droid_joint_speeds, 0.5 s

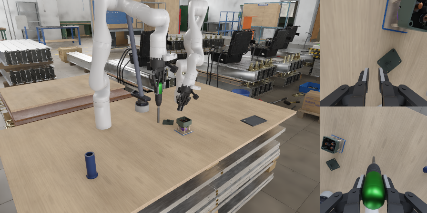R joints 37 11 24 93 -5 76 8, 436 -209 317, 2 1 -100, 34 -94 0, 32. L joints 21 23 -11 134 -38 21 -1, 289 96 92, -6 -30 -95, 11 -95 30, 18. Camera 1218 -855 645, -71 59 -38, 64 77 1

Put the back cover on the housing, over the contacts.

[0.00, 0.00, 0.00, 0.00, 0.00, 0.00, 0.00, 0.73, 0.71, -0.01, 0.46, -0.07, 0.21, 0.05, -0.93, 0.79]
